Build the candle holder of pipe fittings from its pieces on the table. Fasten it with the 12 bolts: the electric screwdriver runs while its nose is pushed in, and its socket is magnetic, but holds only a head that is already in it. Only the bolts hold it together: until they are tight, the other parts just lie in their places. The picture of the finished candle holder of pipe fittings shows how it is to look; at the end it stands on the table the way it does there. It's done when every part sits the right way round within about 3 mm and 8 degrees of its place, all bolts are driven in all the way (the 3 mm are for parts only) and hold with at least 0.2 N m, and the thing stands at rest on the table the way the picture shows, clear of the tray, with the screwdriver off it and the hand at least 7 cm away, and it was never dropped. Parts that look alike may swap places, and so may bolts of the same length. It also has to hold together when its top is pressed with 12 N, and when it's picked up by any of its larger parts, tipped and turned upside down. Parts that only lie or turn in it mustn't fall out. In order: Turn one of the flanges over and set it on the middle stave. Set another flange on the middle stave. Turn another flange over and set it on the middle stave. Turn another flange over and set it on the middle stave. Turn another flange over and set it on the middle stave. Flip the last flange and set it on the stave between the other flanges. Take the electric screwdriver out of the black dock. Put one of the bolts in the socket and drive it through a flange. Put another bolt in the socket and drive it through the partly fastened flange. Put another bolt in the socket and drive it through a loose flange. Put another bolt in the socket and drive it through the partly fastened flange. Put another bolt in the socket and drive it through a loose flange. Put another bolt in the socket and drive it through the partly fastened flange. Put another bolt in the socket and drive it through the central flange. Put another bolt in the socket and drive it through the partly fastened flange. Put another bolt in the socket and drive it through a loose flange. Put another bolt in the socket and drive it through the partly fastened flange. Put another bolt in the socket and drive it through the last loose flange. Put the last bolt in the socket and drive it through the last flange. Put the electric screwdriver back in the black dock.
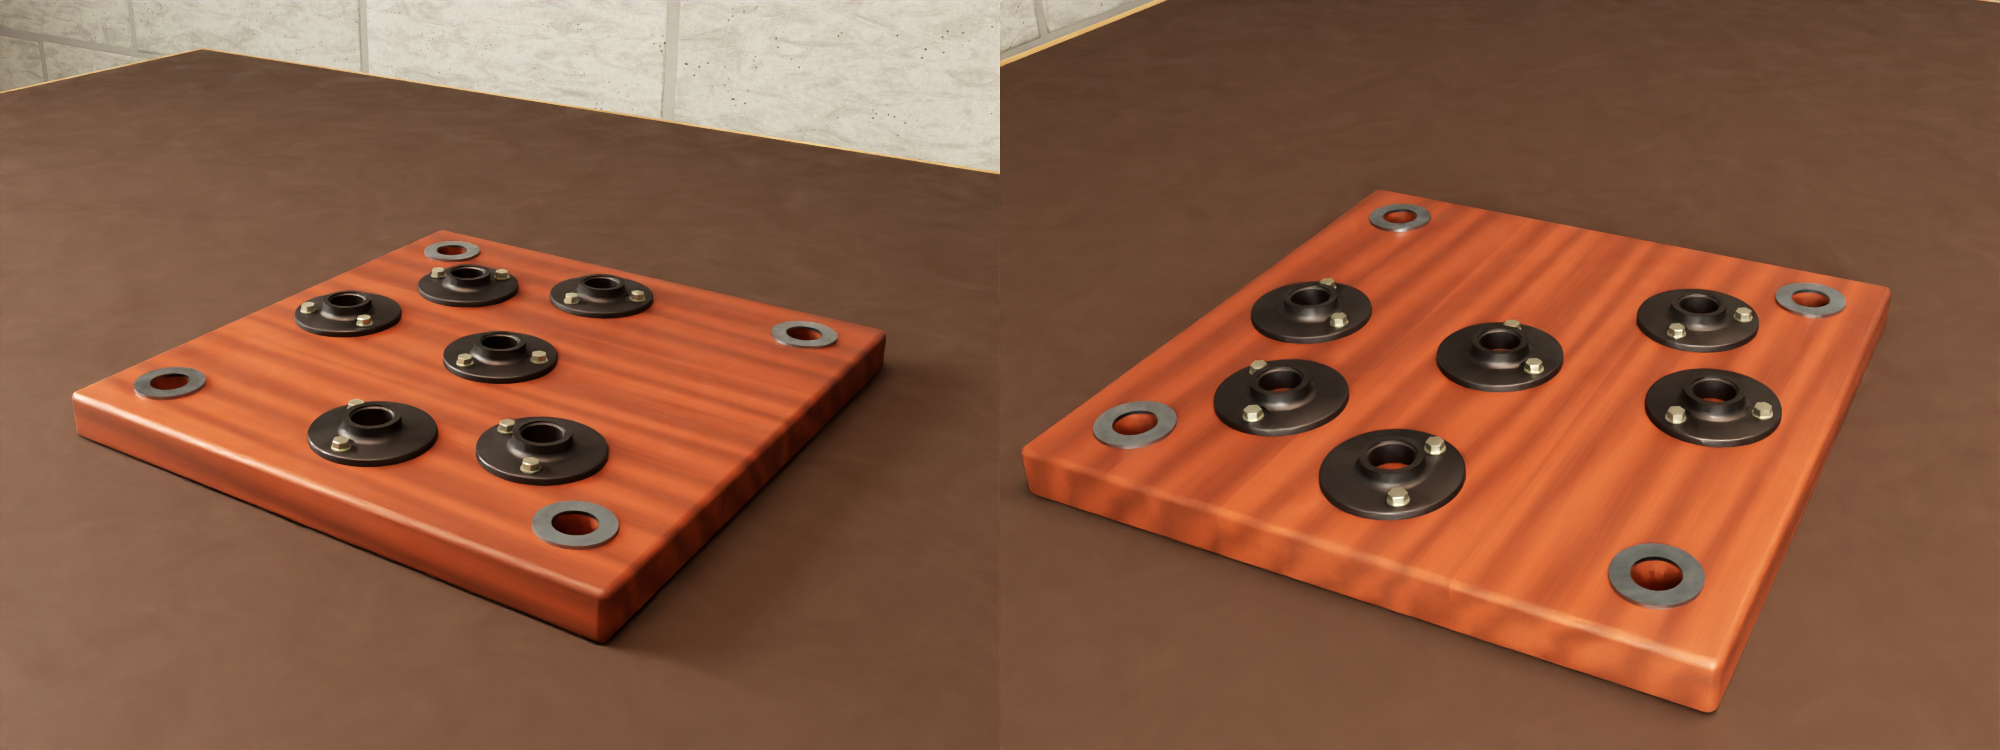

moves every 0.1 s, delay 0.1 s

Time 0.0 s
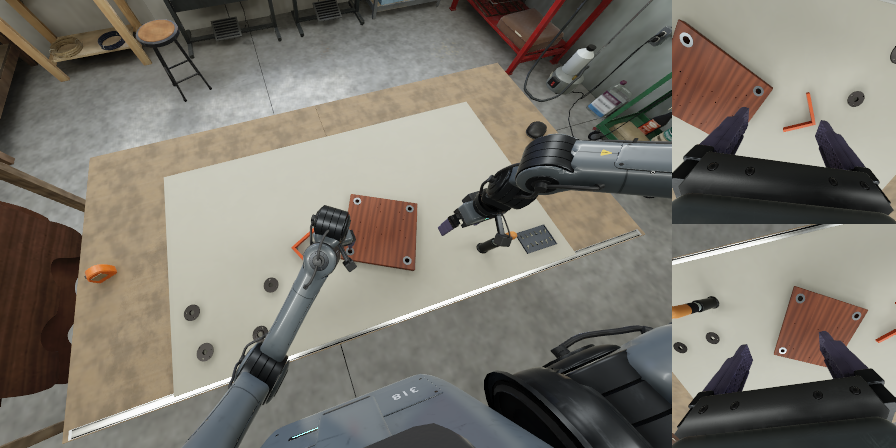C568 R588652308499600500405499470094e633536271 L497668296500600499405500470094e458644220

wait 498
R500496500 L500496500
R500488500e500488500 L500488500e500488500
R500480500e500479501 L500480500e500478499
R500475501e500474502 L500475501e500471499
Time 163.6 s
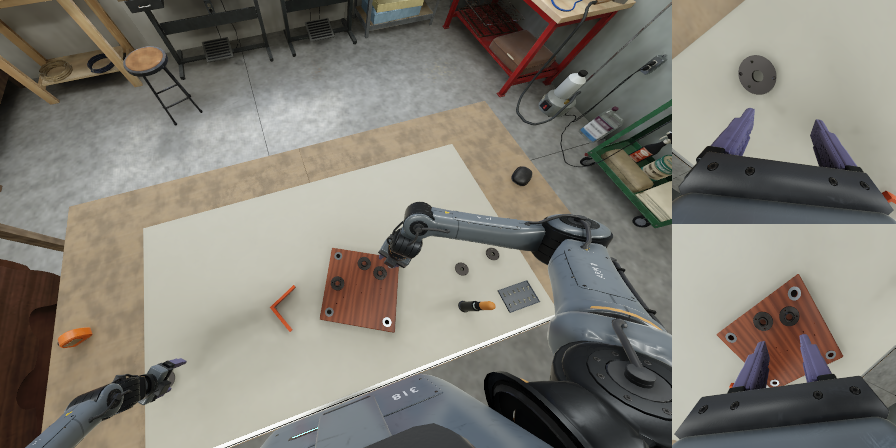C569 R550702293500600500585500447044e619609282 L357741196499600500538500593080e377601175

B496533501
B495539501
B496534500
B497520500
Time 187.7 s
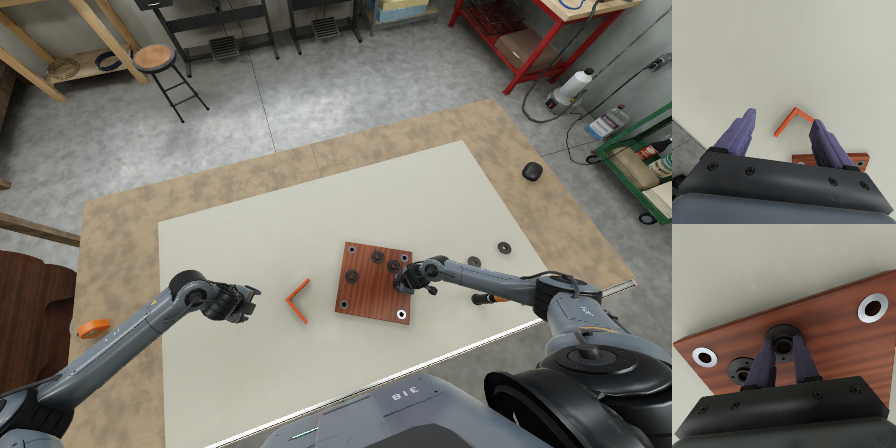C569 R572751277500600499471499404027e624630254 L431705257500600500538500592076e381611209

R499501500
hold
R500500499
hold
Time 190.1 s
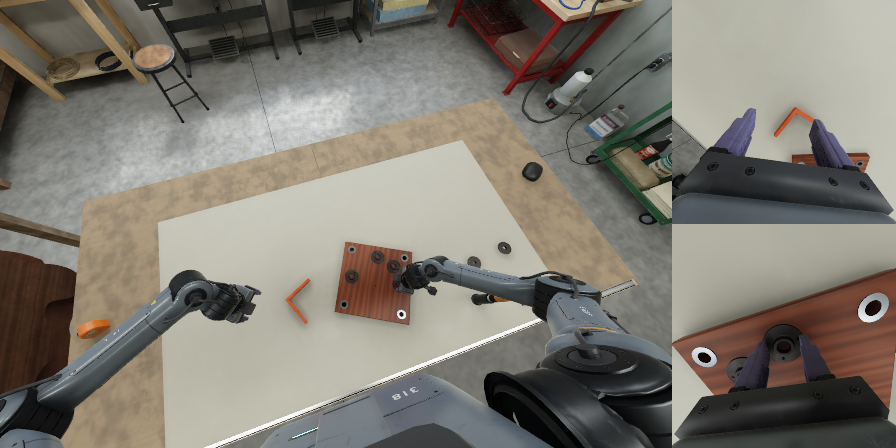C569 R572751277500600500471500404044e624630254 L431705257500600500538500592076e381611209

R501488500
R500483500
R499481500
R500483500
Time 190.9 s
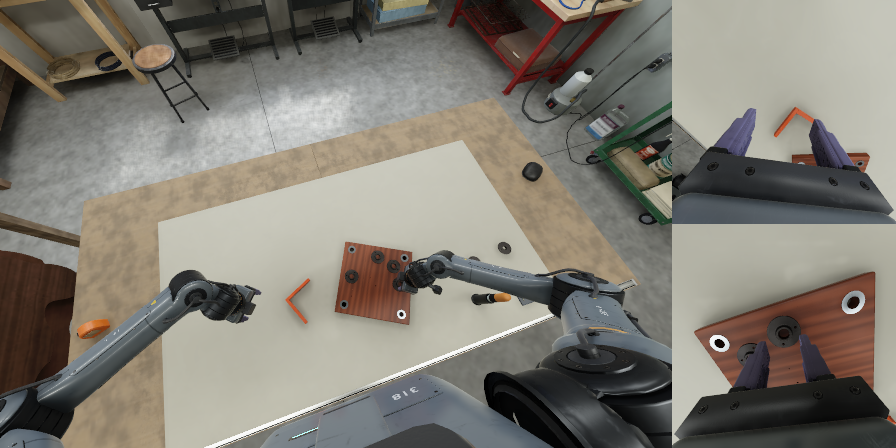C569 R572740277500600500471500404044e629625254 L431705257500600500538500592076e381611209

hold
hold
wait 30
R502500501500497500536
R505501502500492500500
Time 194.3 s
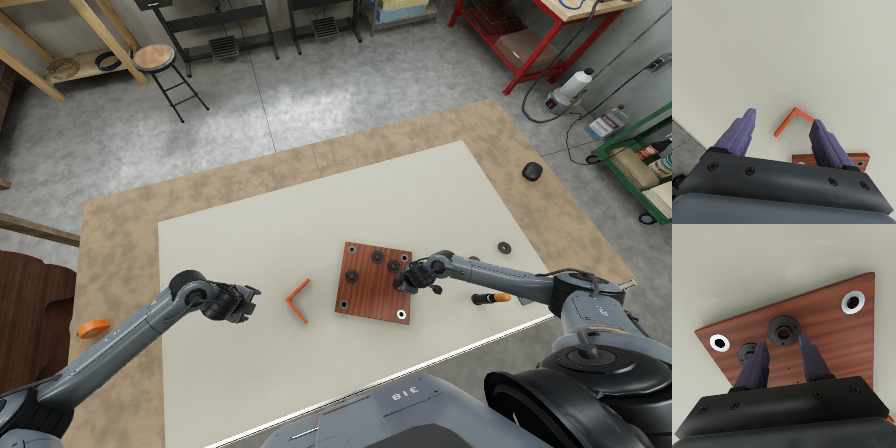C569 R572740277500600500471500404044e629625254 L431705257500600500538500592076e381611209

R510502505500484500500
R515502508500475500500
R521502510500466500500
R525503513500459500500
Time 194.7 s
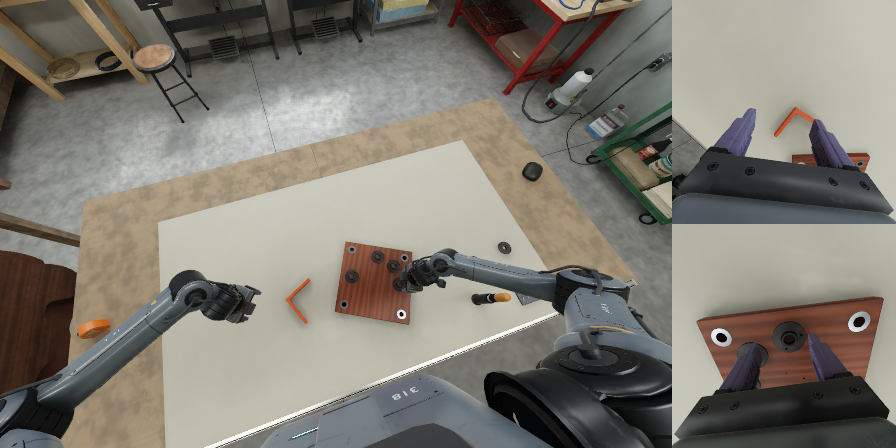C569 R576741279500600500495500400073e630622256 L431705257500600500538500592076e381611209

R528503514499456500500
R527502515499455501500
R527502515500455501500e504486511
R528503514500454500500
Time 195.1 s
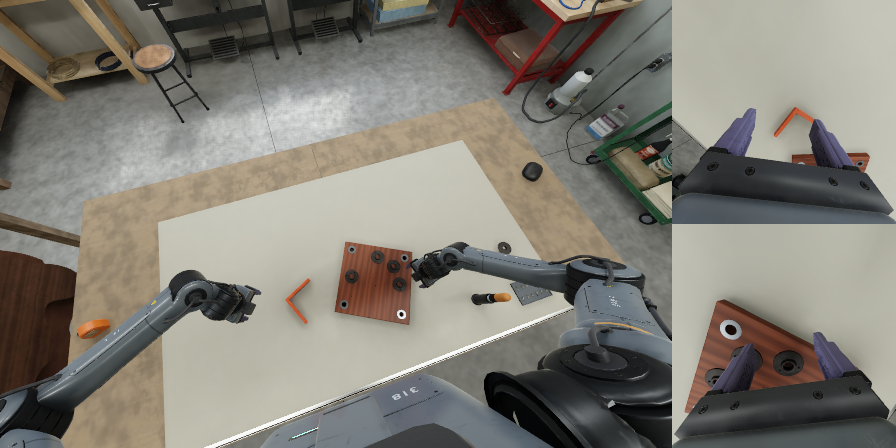C569 R587742285500600499557499418080e633617261 L431705257500600500538500592076e381611209

R526503513500457500500
R522503510500462501500
R517502508501471501500
R512501506501481500500
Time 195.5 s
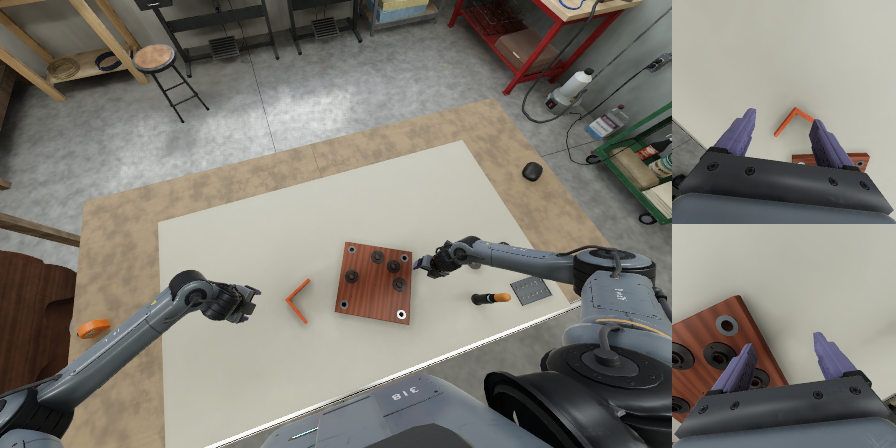C569 R598744290500600500593500463080e634612264 L431705257500600500538500592076e381611209

R506501503500489500500
R502501501
hold
hold
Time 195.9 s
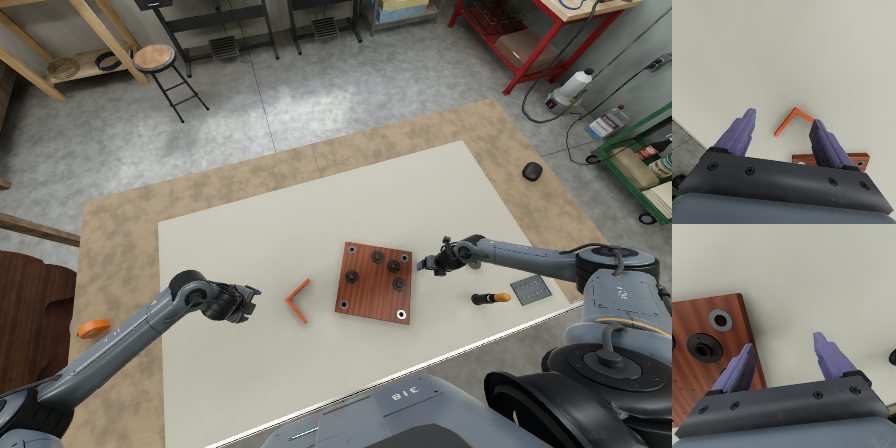C569 R602744292500600500599500488080e634611265 L431705257500600500538500592076e381611209

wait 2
B500497500
B498489500
B496476500
B494464499
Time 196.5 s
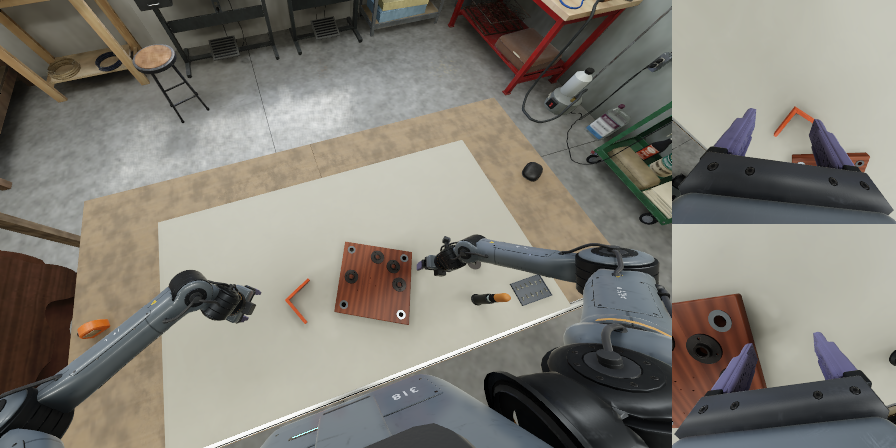C569 R602745292499600500599501488080e635611265 L432705257500600500538500592076e382611209

B492453499
B491446499
B490441500
B490440500
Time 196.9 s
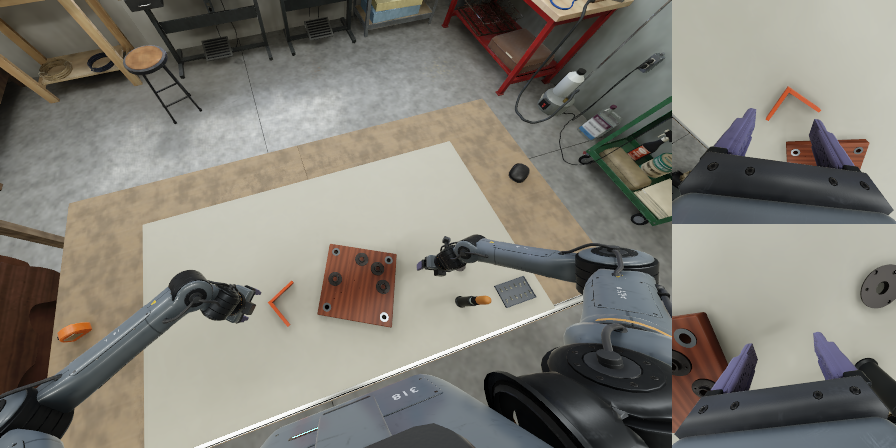C569 R604741294500600500599500489080e636608267 L434701257500600500538500593076e384607209

B490442499
B491447499
B492454500
B494463500
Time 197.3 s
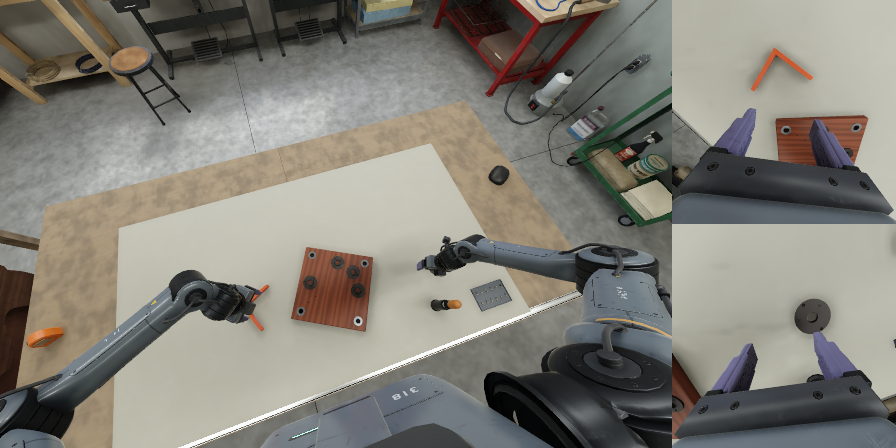C569 R604741293500600500599500489080e636608266 L434702255500600500537500593076e384608206

B496475499
B498489500
hold
hold
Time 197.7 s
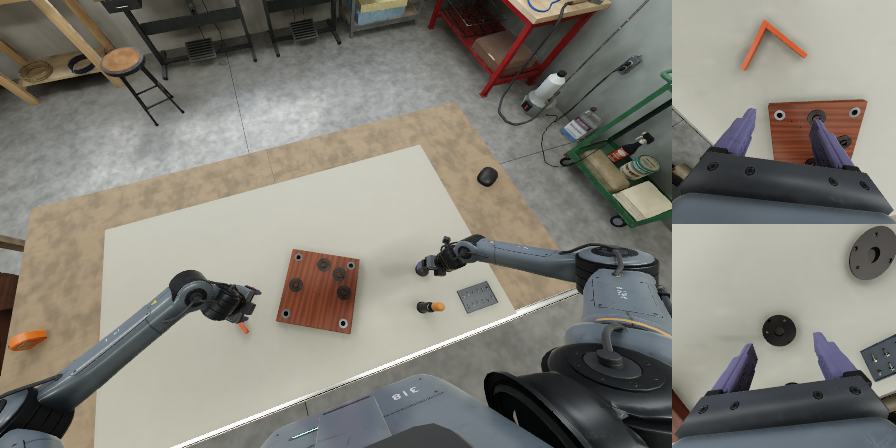C569 R602740290500600500599500488080e633607263 L431701254500600500538500592076e381607206

hold
hold
hold
hold
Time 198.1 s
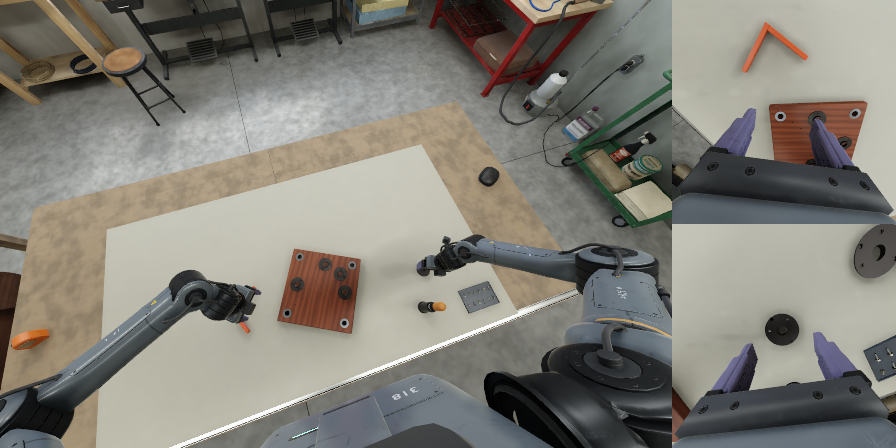C569 R602740290500600500599500488080e634607263 L431701254500600500538500592076e381607206

hold
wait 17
R500503500
R499506501
R498512501
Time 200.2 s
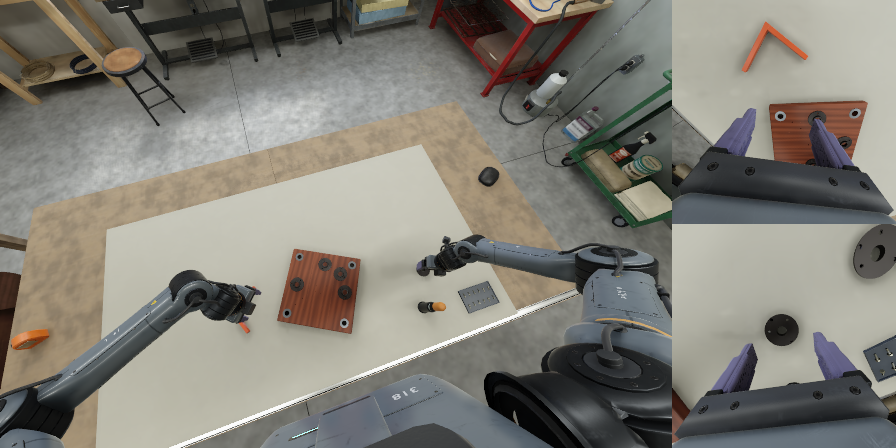C569 R602740290500600500599500488080e633607263 L431701254500600500538500592076e381607206

R498518501
R498520501
R498519501
R499516501
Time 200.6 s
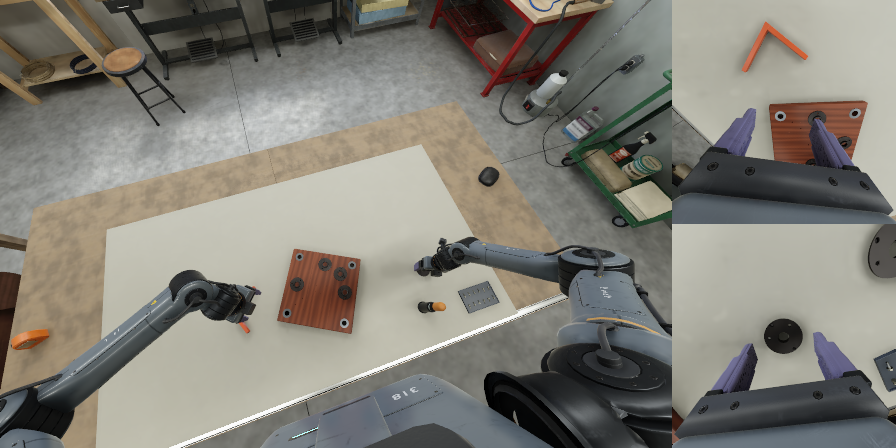C569 R601746291500600500599500488080e629613264 L431701254500600500538500592076e381607206

R500513501
R501508501
R501505500
hold
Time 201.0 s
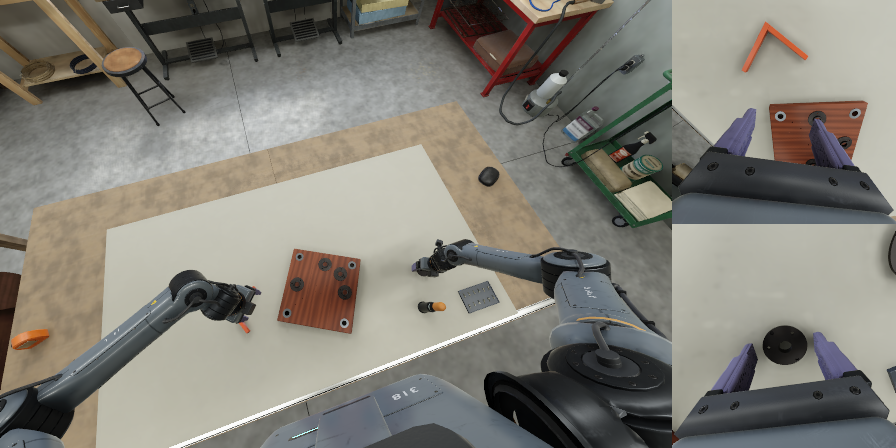C569 R601753291500600500599500488080e625617264 L431701254500600500538500592076e381607206

hold
R500500500500500500496
hold
hold
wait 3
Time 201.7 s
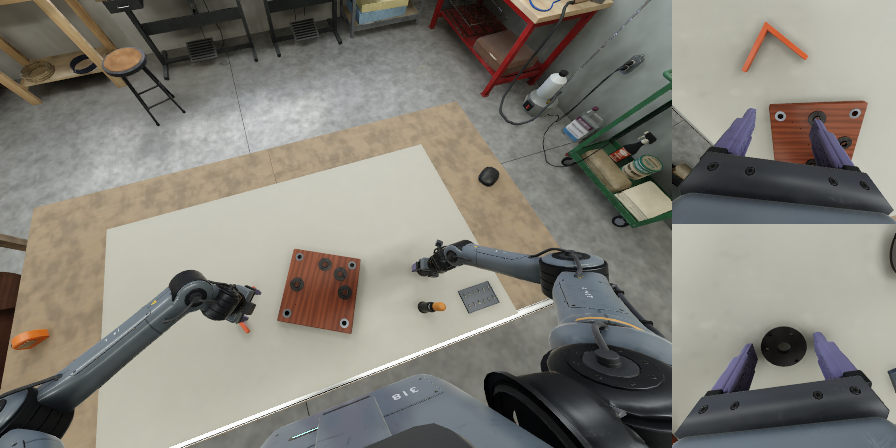C569 R601754291500600500599500488080e625618264 L431701254500600500538500592076e381607206

hold
R500500500500500500496
hold
R500500500500500500496
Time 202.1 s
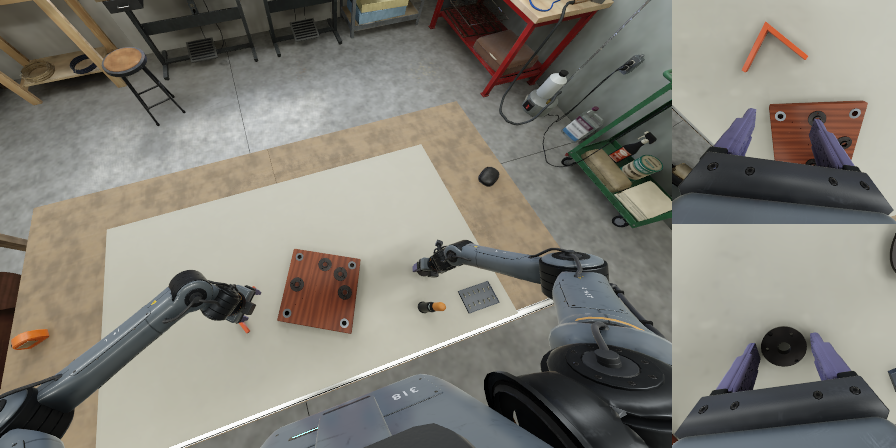C569 R601754291500600500599500488072e625618264 L431701254500600500538500592076e381607206

hold
R500500500500500500496
hold
R500500500500500500496
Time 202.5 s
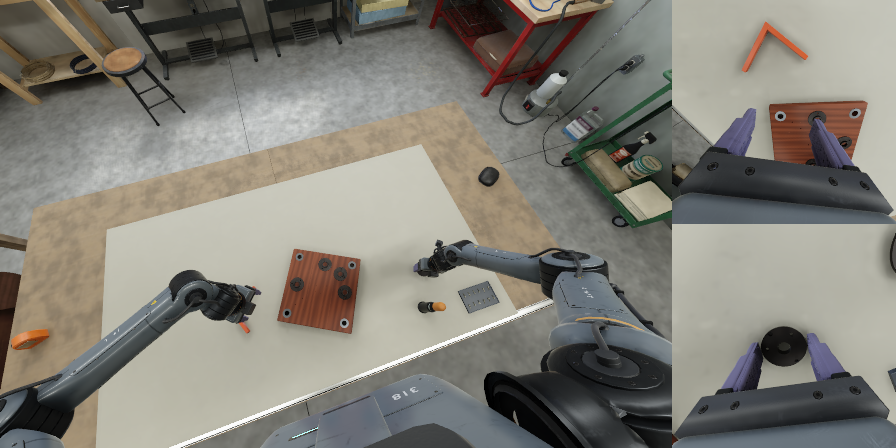C569 R601754291500600500599500488064e625618264 L431701254500600500538500592076e381607206

hold
R500500500500500500496
hold
hold
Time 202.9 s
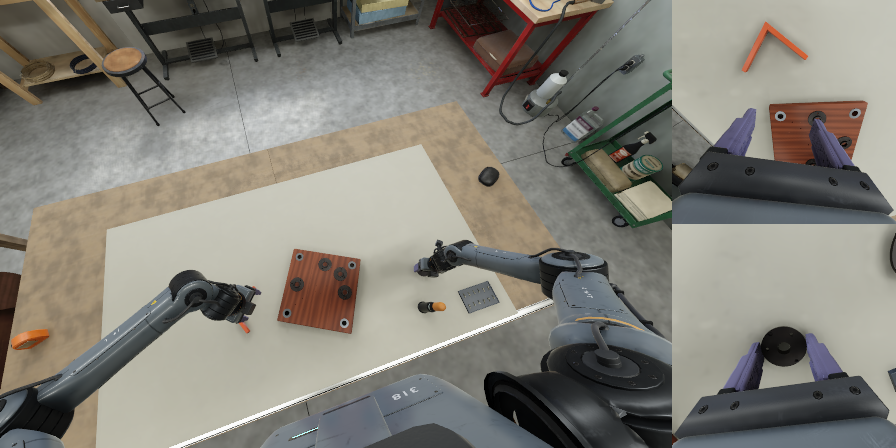C569 R601754291500600500599500488060e625618264 L431701254500600500538500592076e381607206

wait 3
R500498500
R500495500
R500488501
R500480501
R501475501
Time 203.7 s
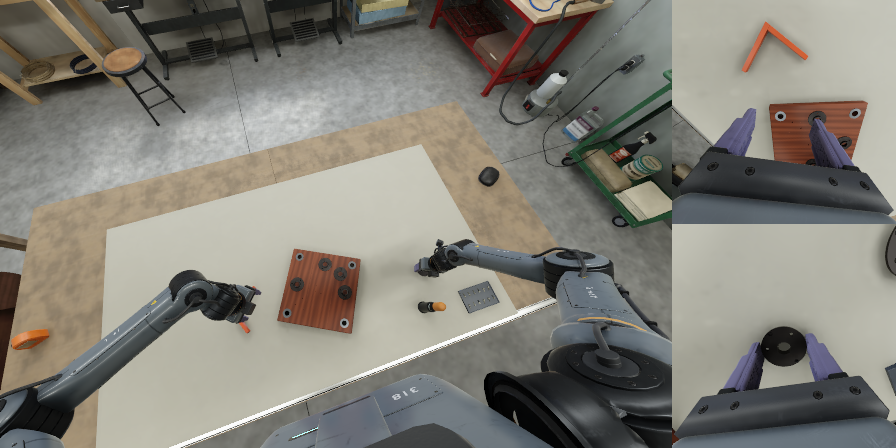C569 R601751291500600500599500488060e627616264 L431701254500600500538500592076e381607206

R500475500
R499480500
R500486500
R500492500
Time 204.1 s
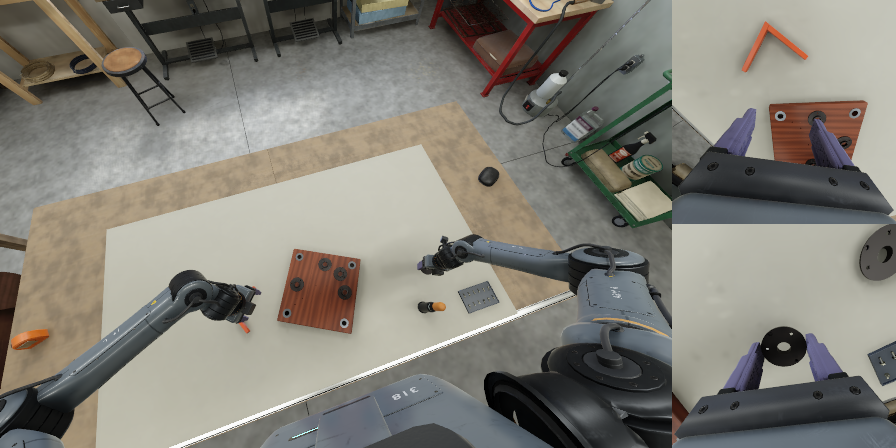C569 R601742291500600500599500488060e632608263 L431701254500600500538500592076e381607206

hold
hold
hold
hold
hold
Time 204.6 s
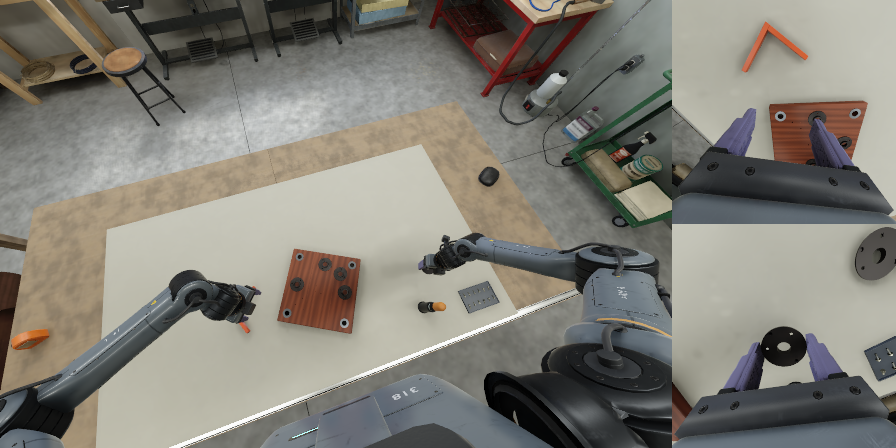C569 R601739291500600500599500488060e633607263 L431701254500600500538500592076e381607206

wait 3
L500500500500500500496
R496499500500500501500 L502500501501500498500
R490497499499500503500 L506500504502500494500
R480494499497501507500 L511501507504501488505
R470490499496502511500 L516501510506502481505
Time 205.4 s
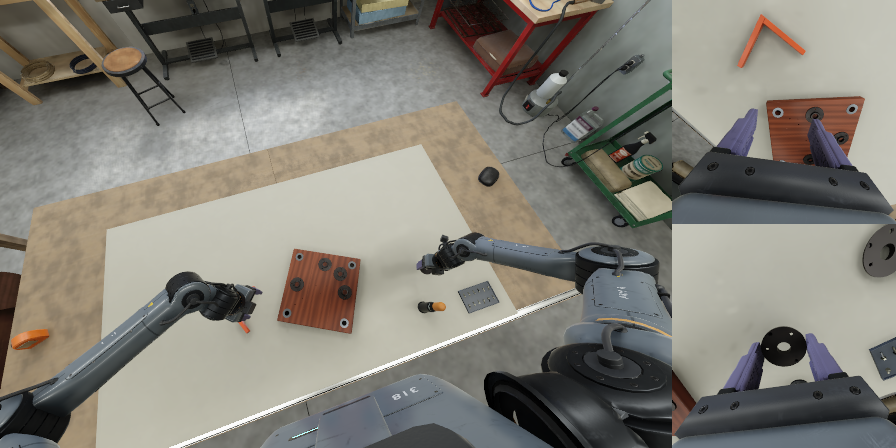C569 R599739291497600499599502488060e633607263 L432701255504600502538497592072e380607205

R460486498495502515500 L520500513508502475505
R453483498494502517500 L524499517510501471505
R450481498494503518500 L526498518511501469505
R449481497493503519500 L525497518512502469505
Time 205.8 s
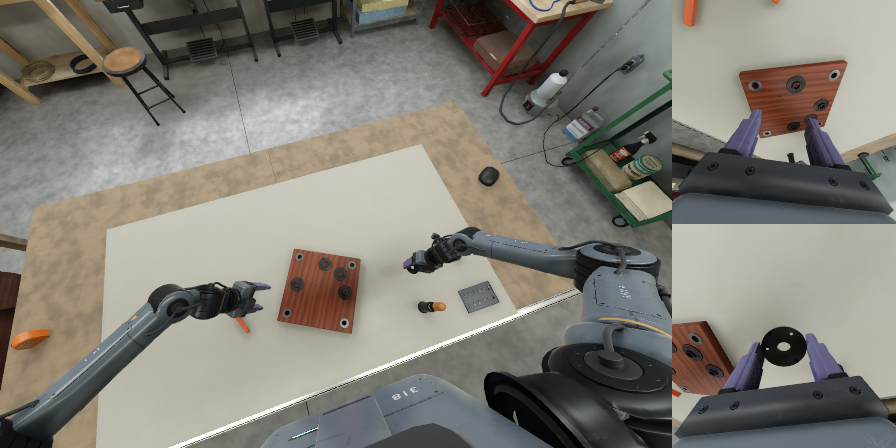C569 R579732290473596492595525484060e633606264 L442701262543589513534471589060e378605197

R449481496493502519500 L524496517513502469505
R449481498493502519500 L523496517512501469505
R449480498493502518500 L523495517512501469505
R448479499492502518500 L523494517512501470505
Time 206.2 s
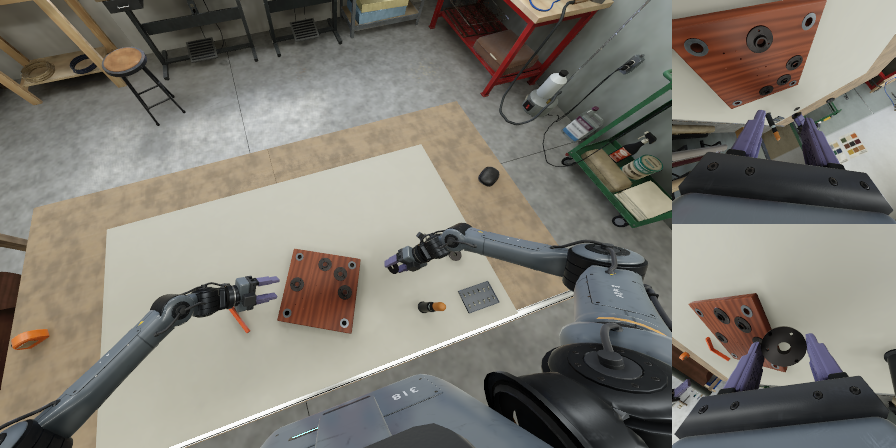C569 R556723289447583484584549476060e631609265 L453700269579557525516443581050e381611194

R448480500492502518500 L522495516511500471505
R449480500492502518500 L522495517511500472505
R451480499492502518500 L523495515509500477505
R453480499492502518500e482515504 L525496513507500484505
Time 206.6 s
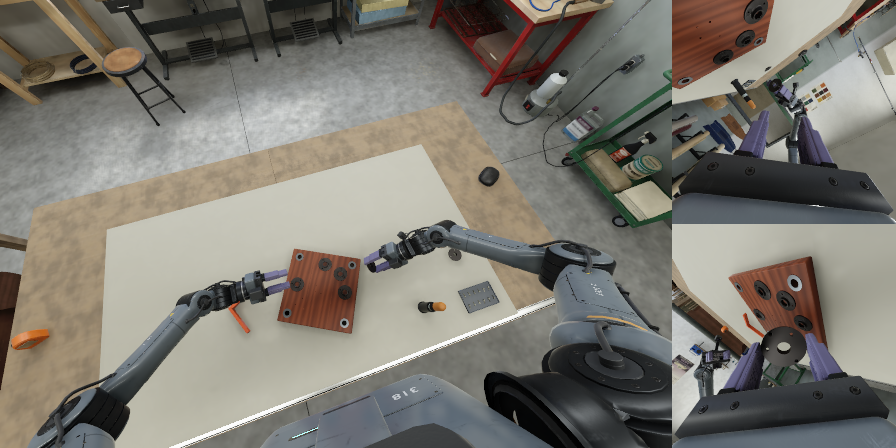C569 R536715289428566477569565468060e625615267 L461698275594518529491430571042e392623201

R452479498492502518500 L525497511504500490500
R452478499492501518500 L524498509
R453479499492501518500 L519499506
R453481498492501518500 L512500504500500500500
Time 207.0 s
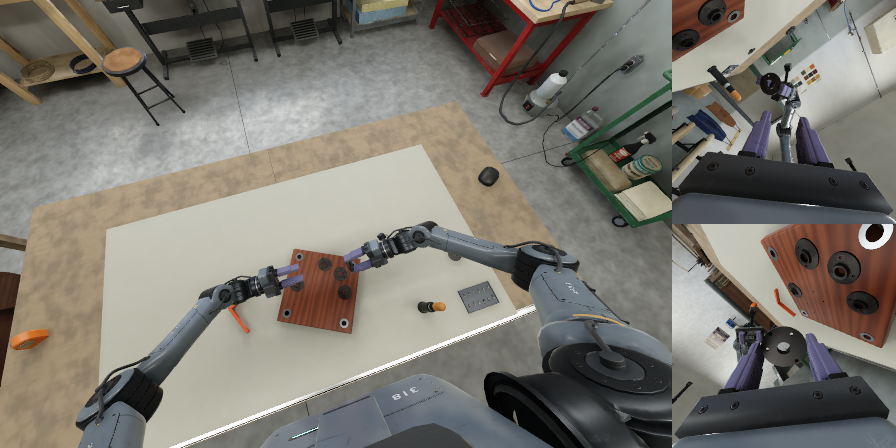C569 R512705288411537472546578457060e615623268 L474696281595500530479428566037e401630207

R456484496493501517500 L506501502
R459485495494501515500
R465489494495500513500
R472494493496500511500
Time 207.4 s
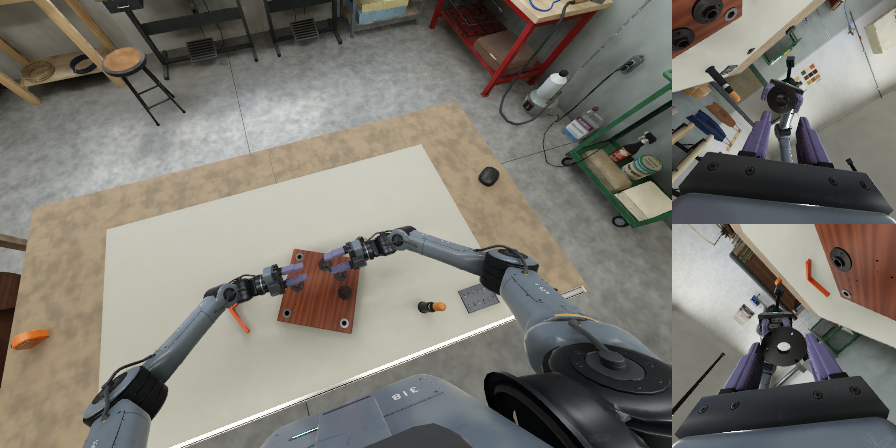C569 R493698286405511470526582448060e602631269 L476696282595500530479428566037e403631208

R481497494498501507500
R489498495499501504500
R495499498499500502500
R498500500
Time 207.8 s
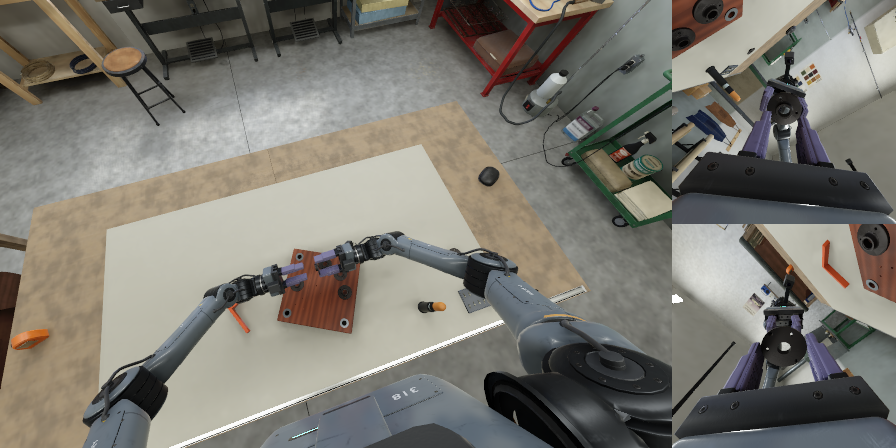C569 R486696284404501471517582446060e594635268 L476696282595500530479428566037e403631208

hold
hold
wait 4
R500500500500500501500
hold
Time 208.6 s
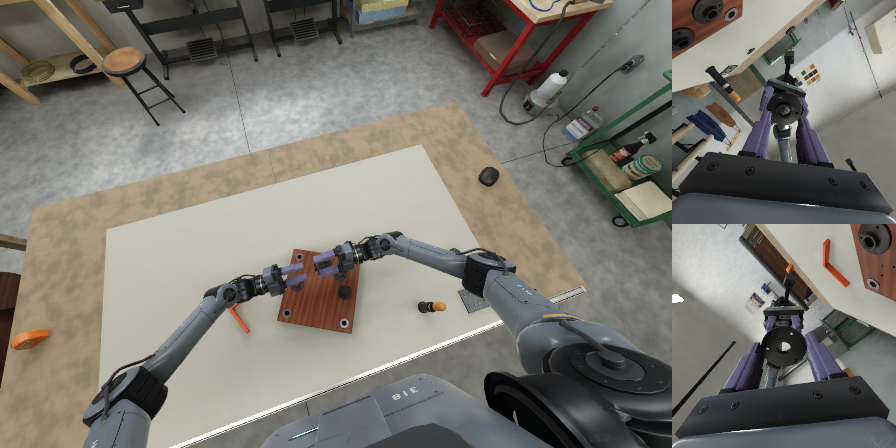C569 R485696284405500470517582445060e593635268 L476696282595500530479428566037e403631208

hold
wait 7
L502500501
L504500501
L508500502
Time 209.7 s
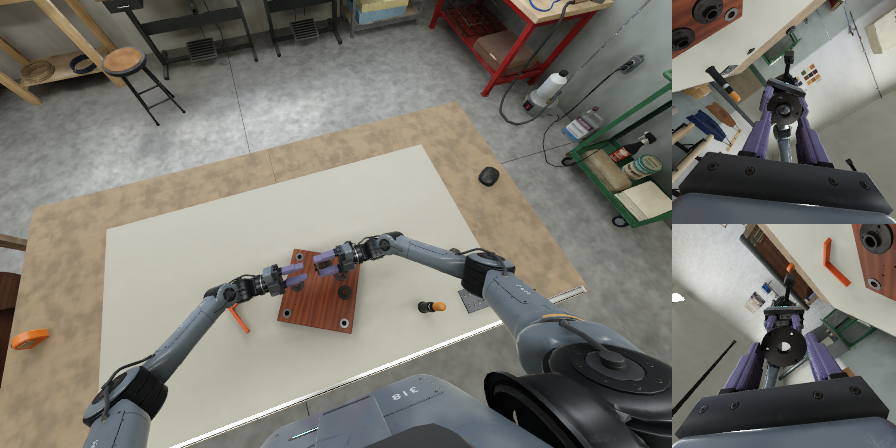C569 R485696284405500470517582445060e592635268 L476696282595500530479428566037e403631208

L511500503500500499500
L513500505
L513500505
L511500504
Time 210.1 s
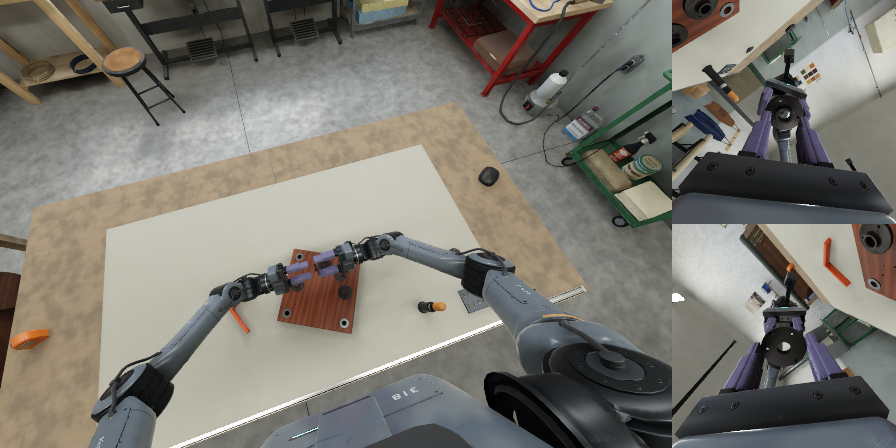C569 R485696284405500470517582445060e592635268 L481696283595499530479428566037e405633209

L508500503
L505500502
L503500501
L502500501
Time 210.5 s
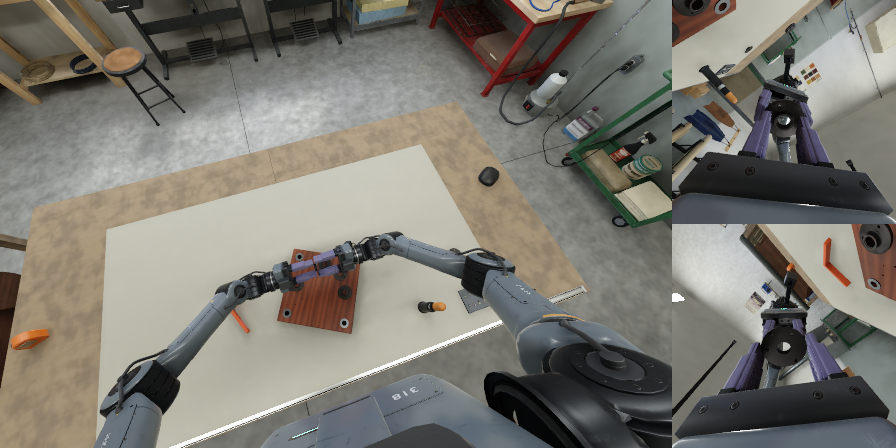C569 R485696284405500470517582445060e592635268 L485696284595499530479428566037e407634210

hold
hold
L500500500500500500496
hold
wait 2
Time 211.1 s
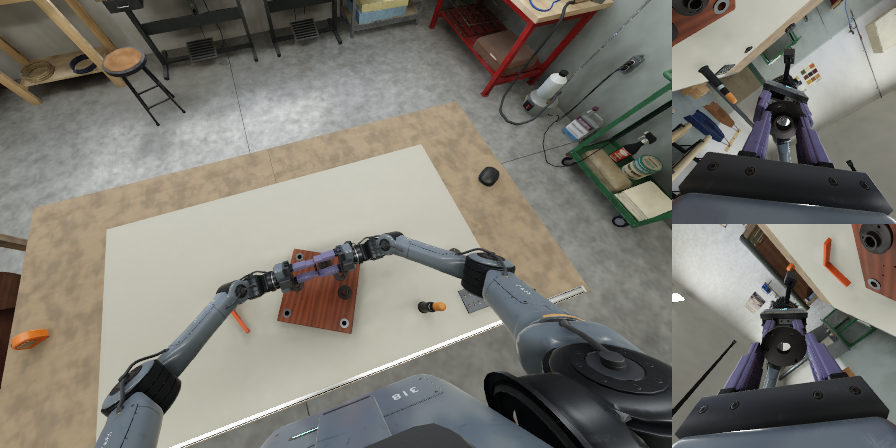C569 R485696284405500470517582445060e592635268 L485696285595499530479428566037e407634211

L500500500500500500496
hold
L500500500500500500496
hold
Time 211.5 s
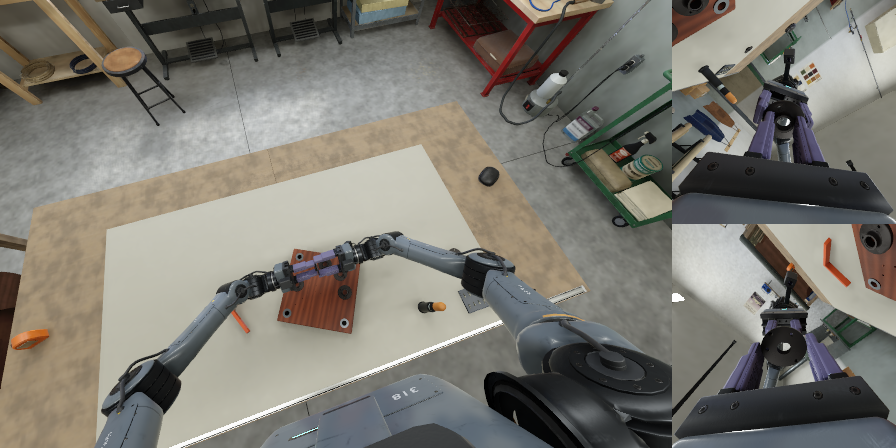C569 R485696284405500470517582445060e592635268 L485696285595499530479428566029e407634211

L500500500500500500496
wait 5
R500500500500500500516
hold
hold
hold
hold
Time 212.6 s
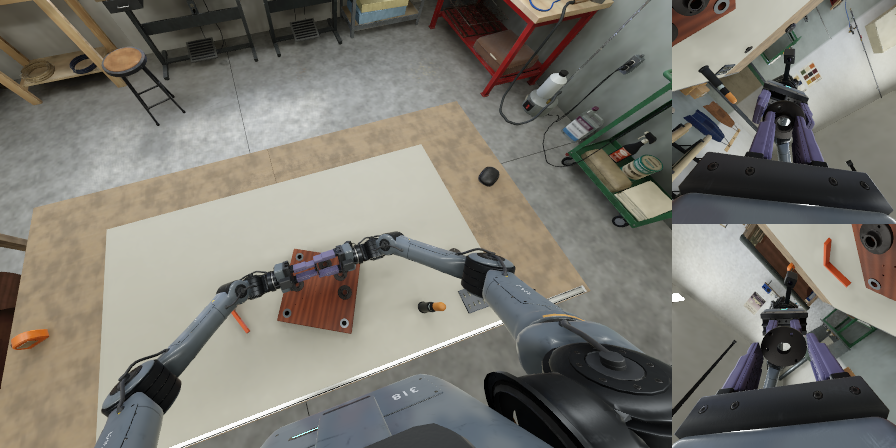C569 R485696284405500470517582445062e592635268 L485696285595499530479428566027e407634211

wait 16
R501500501 L499500500
R504500502 L496500499
R510500503500500499500 L493501497500500501500
R517500505 L490504494498500504500
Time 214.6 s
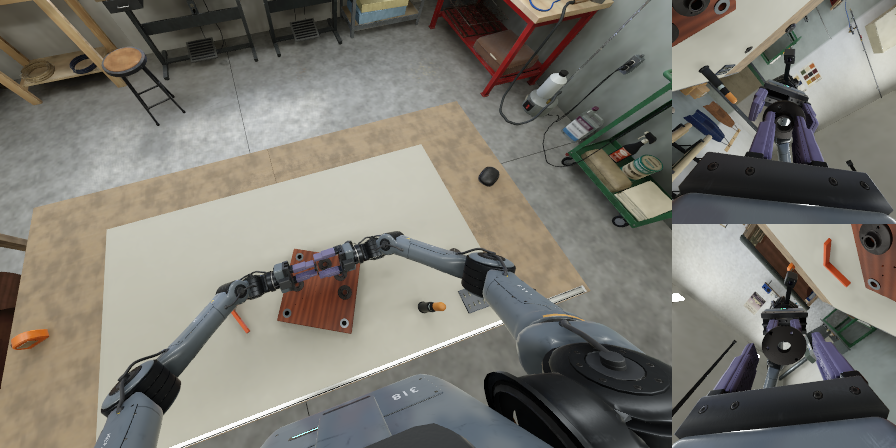C569 R486696285405500470517582445076e593635268 L484696284595499530479428566027e407634210

R523501507501500496500 L488510491496500508500
R528501507502500491500 L486516488494500513500
R533502506502500485500 L488521486491500519500
R535505504503501478500 L491526485489499523500
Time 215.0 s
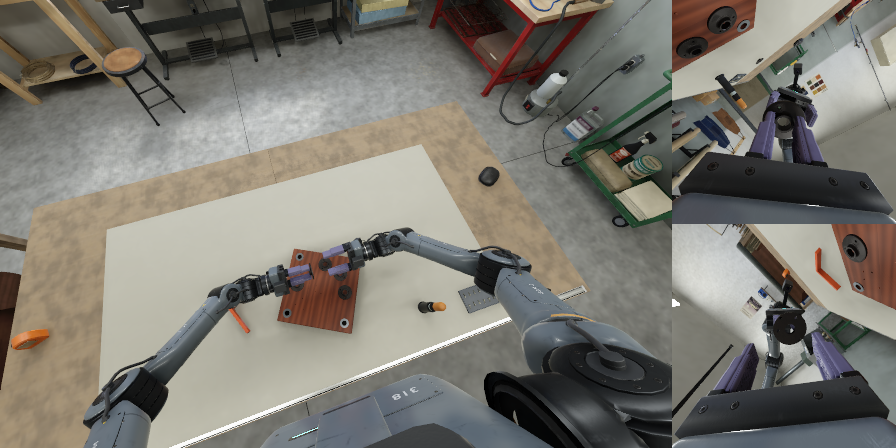C569 R496697287405507470523581446076e601632268 L479701281595513530488430570027e402631207

R535506502504501472500 L492529485488498526500
R536506501504501470500 L492530484487498527500
R536505503505502469500 L492529484487498527500
R536505503506503469500 L491529484488498527500e496495505
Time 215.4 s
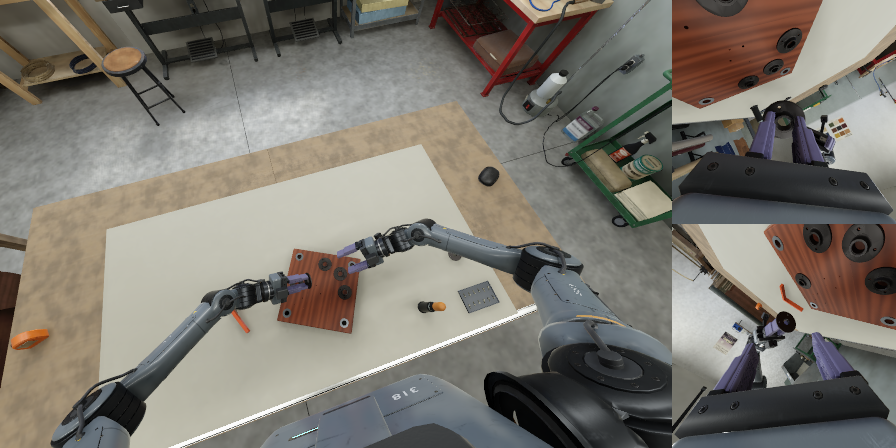C569 R511699288415545473552569450076e618621268 L475713274581552526510444582027e396627202

R537504503506503469500 L490528483488497528500
R538503503506504469500 L490527483488497528500
R539502503506504469500 L491527483489497528500
R539501503507504469500 L491526483490496528500
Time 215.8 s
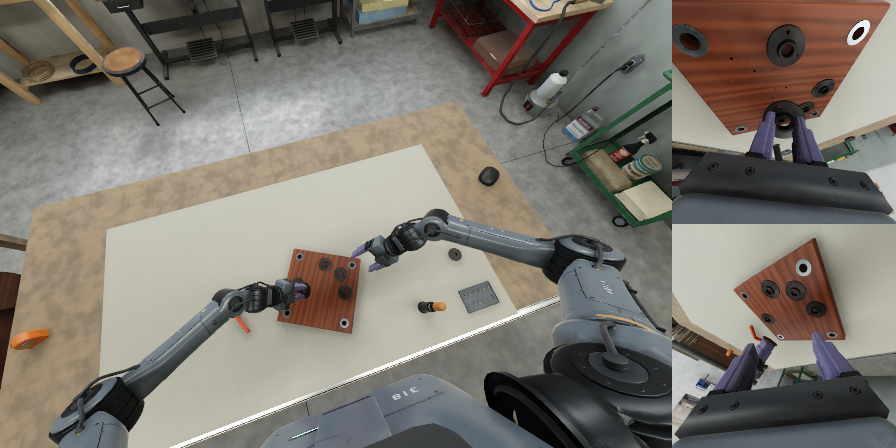C569 R526700289439577481574546451076e626611270 L471724267555581517524464590027e396627205

R537500504508505470500 L491524484490496527500
R533500503507504473500 L491520485491497524500
R528500503506503478500 L493516488493497519500
R519500502504502484500 L495512491495498513500
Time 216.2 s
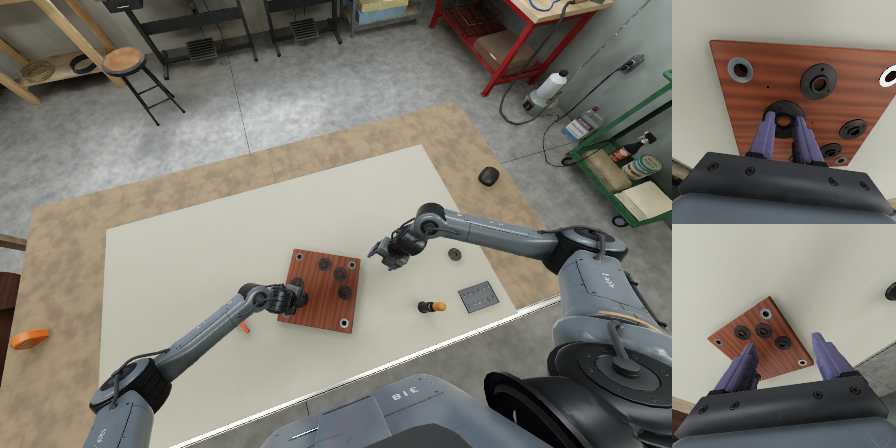C569 R543700290479598494584515448076e623609274 L467735260518598506528489595027e405632213

R512500501502502490500 L497507494497499508500
L498503497
R501501499 L500501499500500501500
hold
